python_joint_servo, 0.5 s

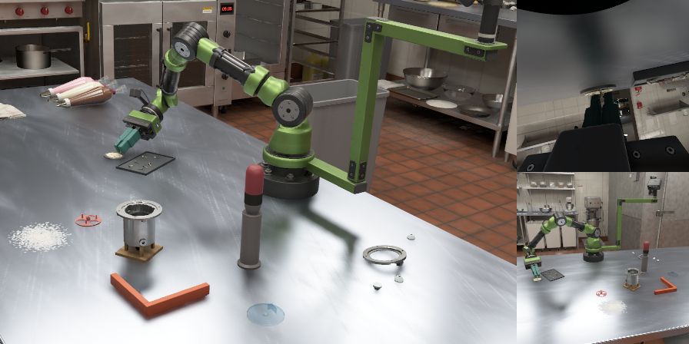R joints 53 62 -35 90 52 113 -5, 275 -394 28, 82 30 -49, -34 94 0, 6. Camera 1037 1230 657, -57 -74 -36, -81 59 6
arm.servo_j([0.933, 1.075, -0.618, 1.572, 0.913, 1.974, -0.079])
arm.gripper.move(0.006)

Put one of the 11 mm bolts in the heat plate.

arm.servo_j([0.994, 1.151, -0.585, 1.529, 0.883, 2.153, -0.225])
arm.gripper.move(0.000)
